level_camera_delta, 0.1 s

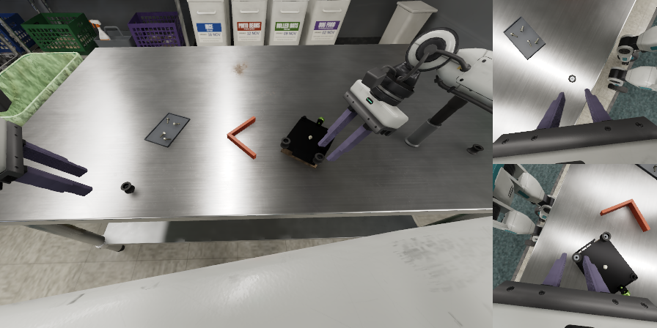R 224 391 312, -36 93 -10, -22 2 98, 42. L -377 365 202, 20 97 15, 59 0 -81, 50. Camera 482, 0 83 56, 100 0 0

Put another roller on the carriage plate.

R537492490496520493504 L500500500
